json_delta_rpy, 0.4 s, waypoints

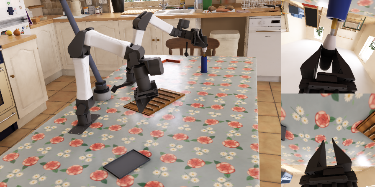R 345 -288 857, 17 6 -98, -35 94 -1, 24. L 503 542 942, 96 -20 -17, 20 98 -1, 36. Camera 767 -1321 1389, -34 86 -38, 94 34 -7

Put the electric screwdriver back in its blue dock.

{"right": {"position": {"x": -0.2, "y": 0.1, "z": -0.2}}, "left": {"position": {"x": -1.3, "y": -0.1, "z": -31.4}, "grip": 0.35}}
